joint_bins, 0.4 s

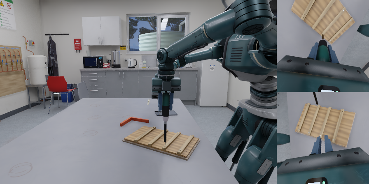R joints 77 29 -100 90 -78 42 -39, 469 12 126, 1 61 -79, 100 0 0, 13. L joints 109 45 -122 101 -79 69 -40, 467 226 201, 0 -1 -100, -100 1 0, 30. Torso joints 429. Base. Camera 529 948 404, 7 -98 -19, -100 -7 -1

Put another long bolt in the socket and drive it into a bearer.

128 128 128 128 128 128 128 29 126 127 128 128 127 126 129 0 128 128 128 128
